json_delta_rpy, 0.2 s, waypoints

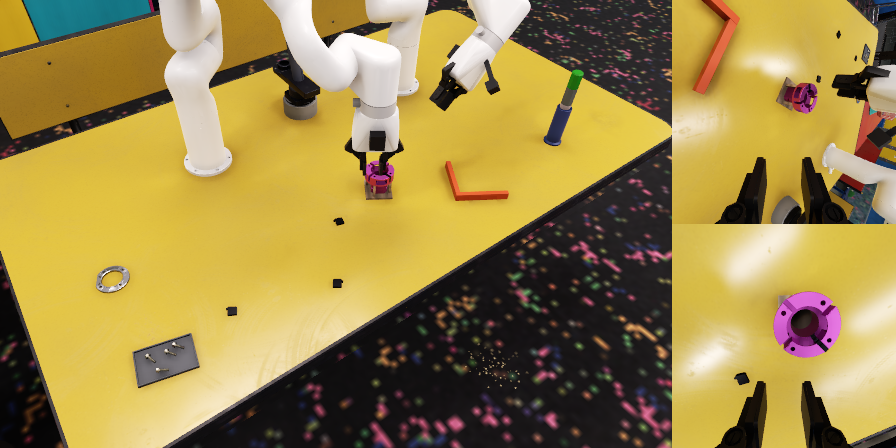R 436 -75 892, -1 -1 -100, 56 83 -1, 31. L 386 180 949, -1 -71 -71, 1 -71 71, 31. Camera 1148 -682 1674, -56 40 -73, 57 82 1

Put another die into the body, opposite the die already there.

{"right": {"position": {"x": 2.9, "y": -27.7, "z": -10.0}, "rotation": {"roll": -0.1, "pitch": -0.3, "yaw": -23.7}}, "left": {"position": {"x": 0.0, "y": -0.1, "z": 0.1}}}
